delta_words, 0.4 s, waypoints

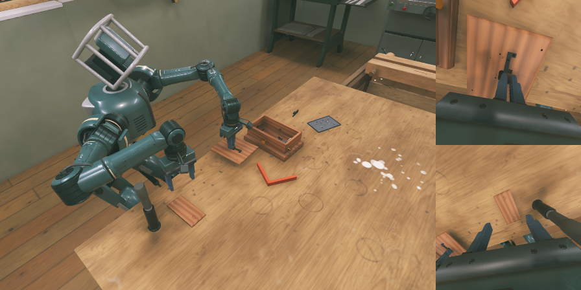R -156 704 647, 0 100 0, -80 0 -60, 73. L 25 835 981, -2 100 -4, -62 -4 -78, 7. Base. Camera 905, -3 65 76, 100 5 0

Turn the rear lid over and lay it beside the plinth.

R right 0 L right 1 down 27 near 1 tipaway 2 cw 7 tipright 1 close 7
